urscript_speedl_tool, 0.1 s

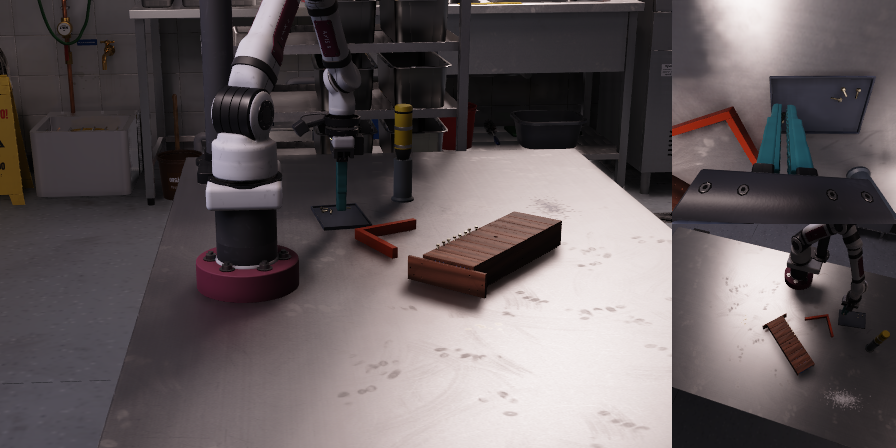R 6 575 1945, -1 100 -2, -10 2 99, 6. Camera 621, 0 30 95, 100 1 0

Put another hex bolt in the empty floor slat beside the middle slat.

speedl(in_tool([-0.036, -0.043, -0.169, 0.46, 0.40, -0.57]), a=5)
rq_move(255)
